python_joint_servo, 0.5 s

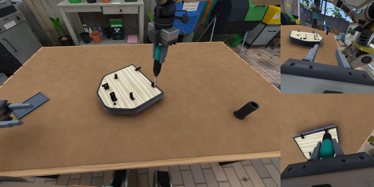R joints 114 6 -120 63 -56 79 99, 534 -45 232, 0 -1 -100, -79 -61 0, 36. L joints 25 85 -72 63 6 105 -135, 282 439 140, 17 -99 0, -98 -17 1, 58. Torso joints 378. Base. Head 4 50. Camera 116 5 487, 64 4 -77, 7 -100 0
right.servo_j([1.987, 0.110, -2.099, 1.092, -0.982, 1.387, 1.725])
right.gripper.move(0.036)
left.servo_j([0.429, 1.486, -1.258, 1.103, 0.104, 1.837, -2.356])
left.gripper.move(0.058)
torso.move(0.378)
base.move(0.000, 0.000, 0.000)
head.move(0.069, 0.873)

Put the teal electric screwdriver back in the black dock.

right.servo_j([2.003, 0.113, -2.090, 1.091, -0.976, 1.404, 1.723])
right.gripper.move(0.025)
left.servo_j([0.428, 1.488, -1.258, 1.105, 0.105, 1.837, -2.357])
head.move(0.067, 0.873)
